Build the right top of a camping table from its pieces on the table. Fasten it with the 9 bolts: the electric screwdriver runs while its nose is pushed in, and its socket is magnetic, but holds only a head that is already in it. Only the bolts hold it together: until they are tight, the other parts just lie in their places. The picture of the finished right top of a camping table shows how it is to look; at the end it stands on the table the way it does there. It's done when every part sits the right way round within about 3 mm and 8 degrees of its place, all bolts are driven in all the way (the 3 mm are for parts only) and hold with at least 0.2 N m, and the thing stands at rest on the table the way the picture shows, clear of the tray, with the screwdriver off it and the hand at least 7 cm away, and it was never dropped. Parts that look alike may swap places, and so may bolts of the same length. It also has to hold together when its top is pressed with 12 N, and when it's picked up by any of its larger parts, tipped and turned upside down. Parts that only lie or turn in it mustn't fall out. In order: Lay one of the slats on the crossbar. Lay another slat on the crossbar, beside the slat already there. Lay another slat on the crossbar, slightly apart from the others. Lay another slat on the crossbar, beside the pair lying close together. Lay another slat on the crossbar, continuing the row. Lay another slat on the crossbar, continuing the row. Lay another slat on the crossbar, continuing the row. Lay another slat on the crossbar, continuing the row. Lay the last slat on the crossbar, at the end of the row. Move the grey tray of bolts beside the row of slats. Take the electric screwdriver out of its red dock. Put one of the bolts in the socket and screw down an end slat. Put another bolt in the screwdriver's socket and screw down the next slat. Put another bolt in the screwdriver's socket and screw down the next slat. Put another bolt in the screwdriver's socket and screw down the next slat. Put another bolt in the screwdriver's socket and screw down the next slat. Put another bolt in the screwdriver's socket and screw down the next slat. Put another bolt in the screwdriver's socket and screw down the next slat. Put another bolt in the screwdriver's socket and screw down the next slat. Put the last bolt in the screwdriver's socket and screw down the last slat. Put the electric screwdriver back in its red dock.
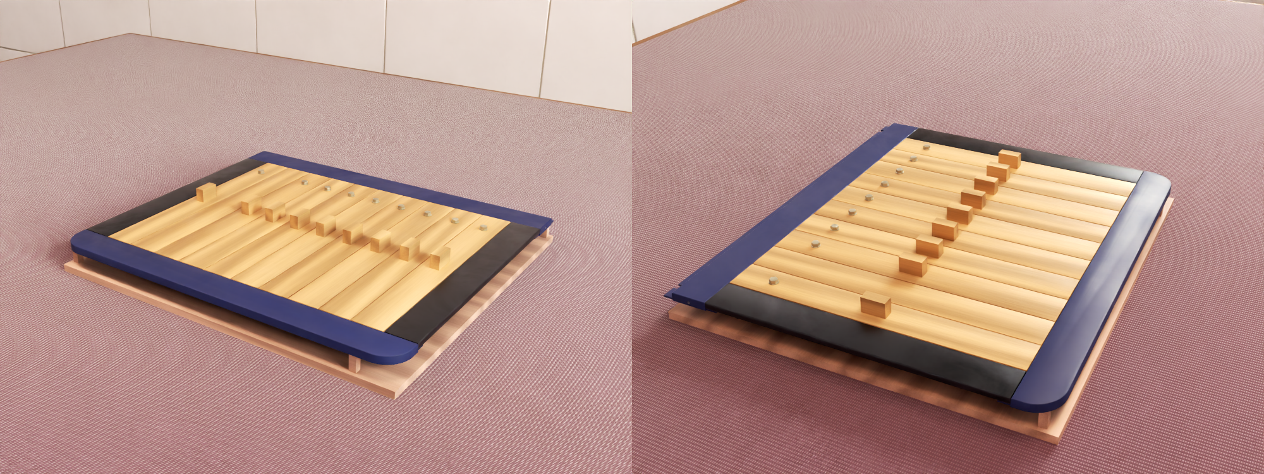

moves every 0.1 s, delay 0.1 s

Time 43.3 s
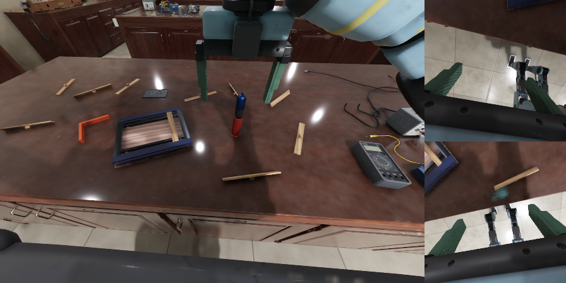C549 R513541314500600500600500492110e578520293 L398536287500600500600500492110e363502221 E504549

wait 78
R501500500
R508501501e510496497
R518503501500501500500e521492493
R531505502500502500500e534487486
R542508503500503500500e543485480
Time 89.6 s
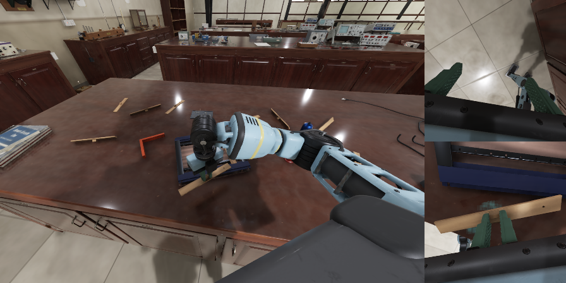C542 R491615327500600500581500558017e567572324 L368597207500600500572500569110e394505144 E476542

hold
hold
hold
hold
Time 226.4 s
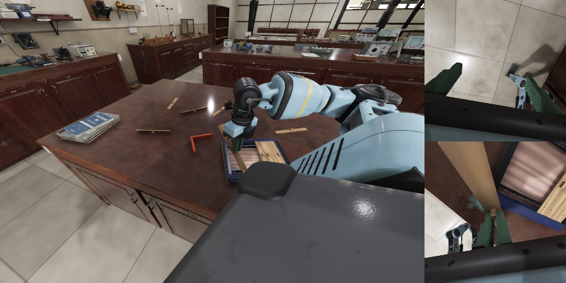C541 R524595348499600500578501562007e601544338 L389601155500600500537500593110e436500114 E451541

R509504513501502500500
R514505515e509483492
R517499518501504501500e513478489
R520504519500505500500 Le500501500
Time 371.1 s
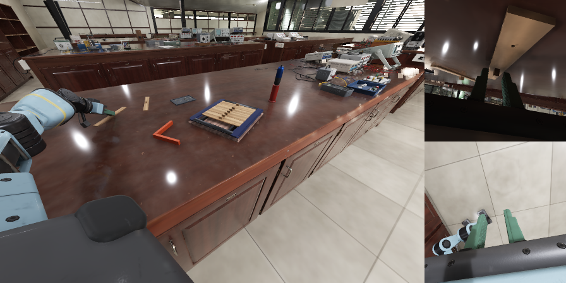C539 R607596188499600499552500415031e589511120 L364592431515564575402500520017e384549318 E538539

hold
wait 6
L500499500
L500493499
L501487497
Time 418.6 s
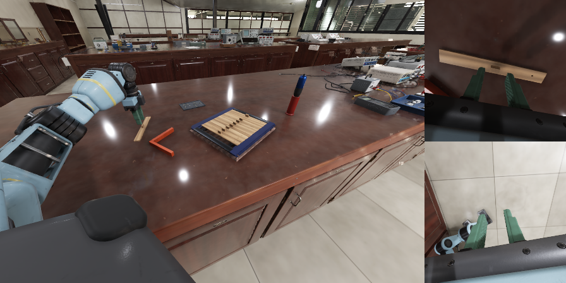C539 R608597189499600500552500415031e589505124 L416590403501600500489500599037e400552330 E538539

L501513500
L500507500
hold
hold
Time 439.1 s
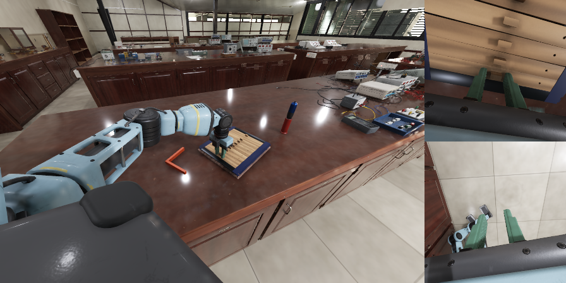C539 R615599197500600500552500414031e598516128 L513630385500600501570501428031e451558343 E538539

hold
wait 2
L500499500
L501496500
L500491500
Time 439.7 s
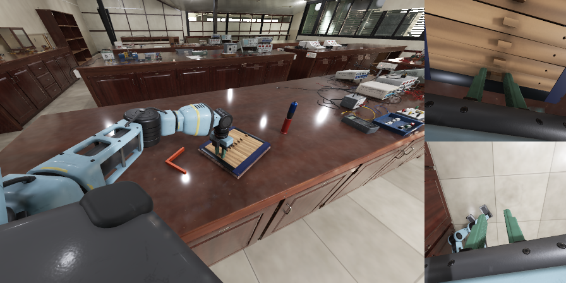C539 R615599197500600500552500414031e598516128 L513630385500600501570501428031e451558343 E538539

L500485500
L499480500
L500479500
L500484500
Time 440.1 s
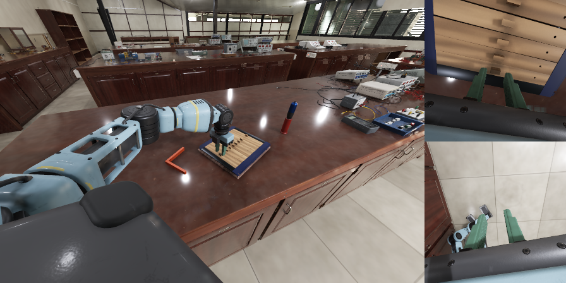C539 R615599197500600500552500414031e598516128 L513623385500600501570501428031e449555343 E538539

L500491500
hold
L500499500
hold
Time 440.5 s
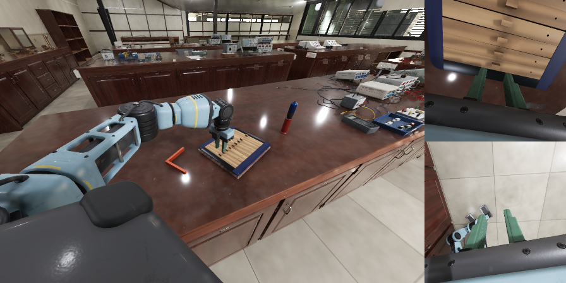C539 R615599197500600500552500414031e598516128 L513619385500600501570501428031e449553343 E538539

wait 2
B505497500
B514492500
B524487500
B533482500
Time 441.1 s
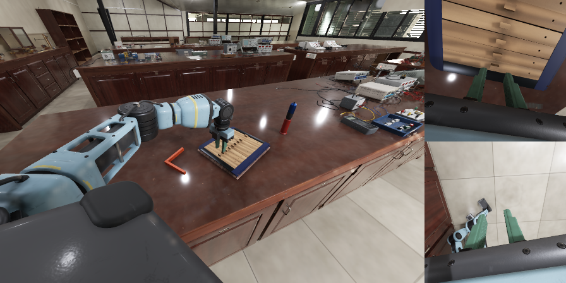C539 R615599198500600500552500414031e599516128 L513618386500600501570500428031e450553344 E538539

B540477500
B547473500
B551471500
B555469500
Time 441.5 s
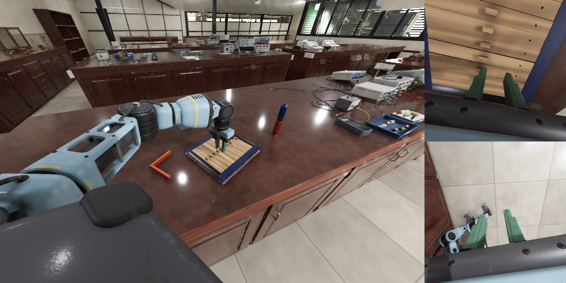C539 R615599198500600500552500414031e598516128 L513619386500600501570500428031e449553344 E538539

B557467500
B559467500
B557468500
B554470500
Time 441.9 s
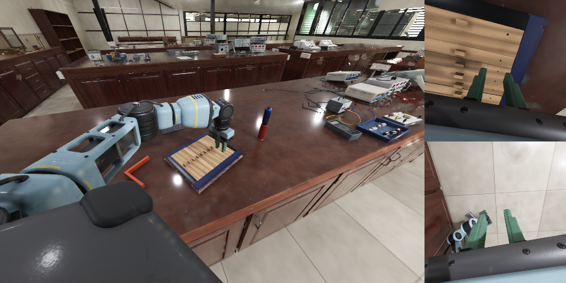C539 R614599198500600500552500414031e598516128 L513619385500600501570501428031e449553343 E538539

B549472500
B544475500
B537478500
B530483500
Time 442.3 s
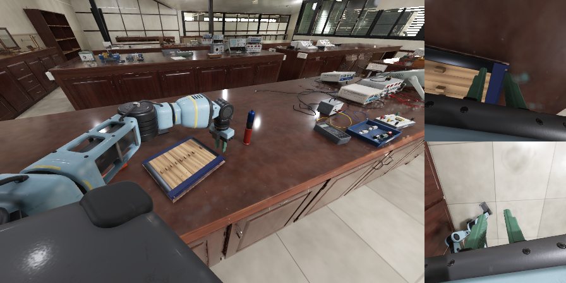C539 R614599197500600499552500414031e597516128 L512619385500600500570501428031e448553343 E538539

B521488500
B512493500
hold
hold
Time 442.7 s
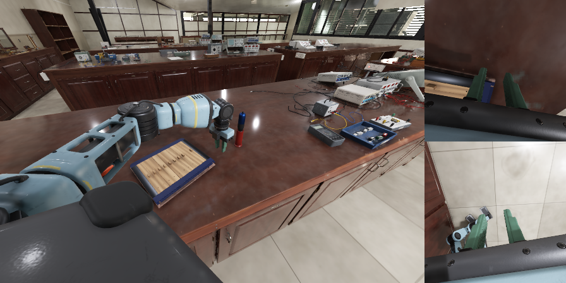C539 R614599197500600499552500414031e597516128 L512619385499600500570501428031e448553343 E538539

hold
hold
hold
hold
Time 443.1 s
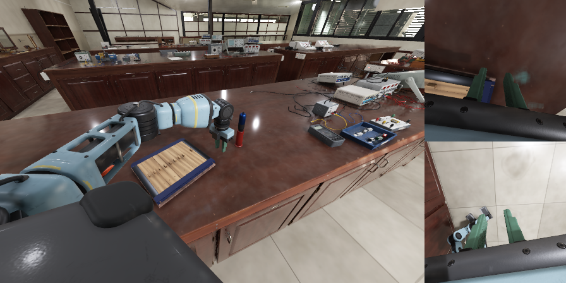C539 R615599197500600500552500414031e598516128 L513619385500600501570501428031e449553343 E538539

hold
hold
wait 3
E511501
E536503
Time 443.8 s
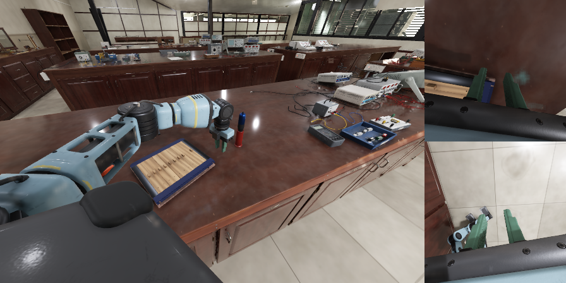C539 R615599197500600500552500414031e598516128 L513619385500600501570501428031e449553343 E538539

E569505
E595507
E603508
E590507
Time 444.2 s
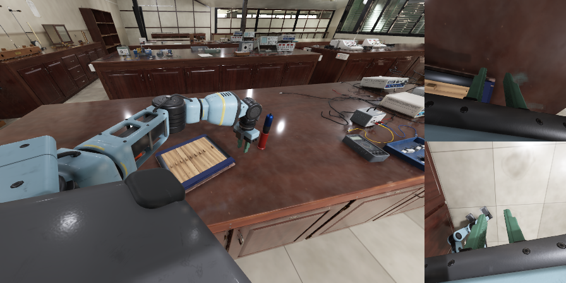C540 R604599172500600500531500405031e571515108 L548618379500600501551501414031e476553352 E551540

E559504
hold
hold
hold
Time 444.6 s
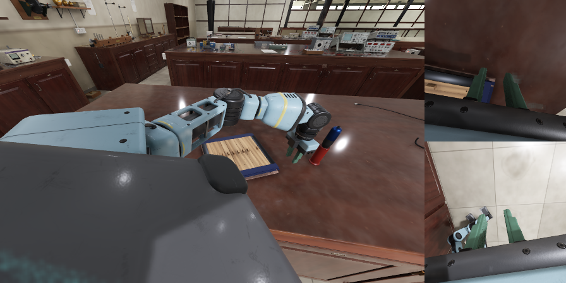C541 R580598144500600500500500400031e530515093 L591618357500600501523501403031e515552354 E569541

hold
hold
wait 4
L496498505501503500500
L491496512502507500500
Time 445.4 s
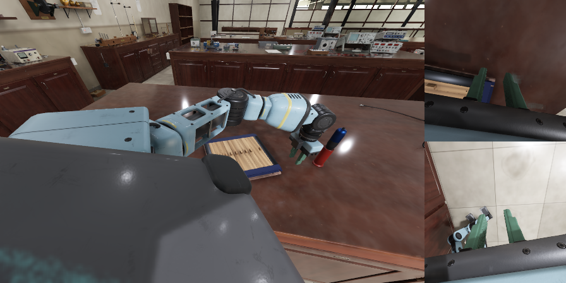C541 R579598143500600500499500400031e528515093 L592618356500600501521501402031e516552354 E570541

L483492523503512500500
L476488533505517500469
L471486540506520501500
L469487541506522502500
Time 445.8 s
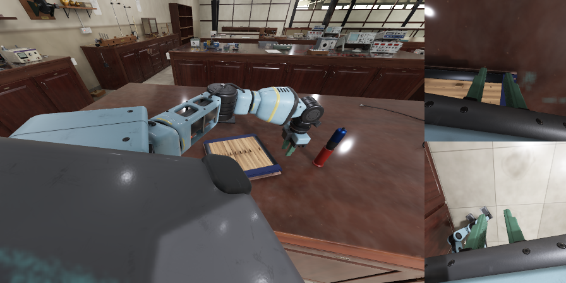C541 R579598143500600500499500400031e528515092 L584614368501600507500507400024e509551359 E570541

L468486542506522502500e469489514
L469485542506522502500
L469485542506522503500
L469486542506522504500
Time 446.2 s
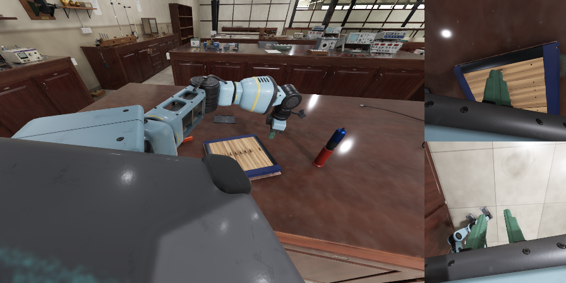C541 R580599143500600500499500400031e529515093 L571608386502599516467515407000e495547365 E570541

L470485543507522504500
L470485542507521504500
L471485540506520505500
L472485539506520505500e480493503
